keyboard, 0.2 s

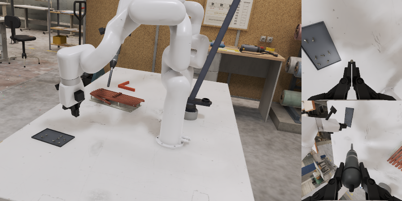R -145 239 1357, -7 76 -65, 8 65 76, 35. L -276 478 1081, 5 96 27, 62 -24 75, 2. Camera 593, 4 35 94, 99 -10 0

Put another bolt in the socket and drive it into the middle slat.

R> x15 L> d11 r3 w8 i2 e8 j1 x2
